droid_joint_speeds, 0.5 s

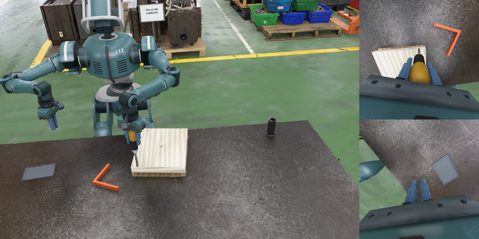R joints 68 61 -64 117 -96 100 -21, 399 -267 188, 0 0 -100, 96 -28 0, 10. L joints 87 20 -82 61 -96 94 17, 590 130 204, 2 -1 -100, -41 -91 1, 36. Torso joints 381. Base. Camera 1708 289 1035, -84 4 -55, 7 100 -4

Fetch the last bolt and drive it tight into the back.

[0.00, 0.00, 0.00, 0.00, 0.00, 0.00, 0.00, 0.91, -0.02, -0.01, -0.01, -0.02, -0.01, -0.02, -0.01, 1.00, 0.000, 0.000, 0.000, 0.000]
